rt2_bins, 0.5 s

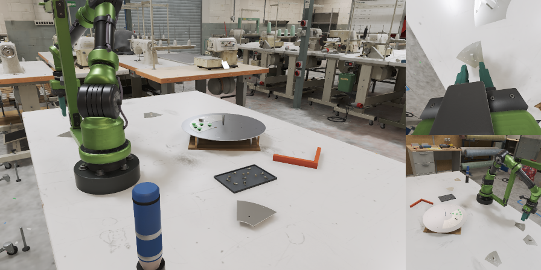R -17 423 87, 0 0 -100, 100 3 0, 28. Camera -172 -743 401, 51 79 -35, 84 -54 1

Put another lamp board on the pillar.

0 128 128 118 128 128 128 180
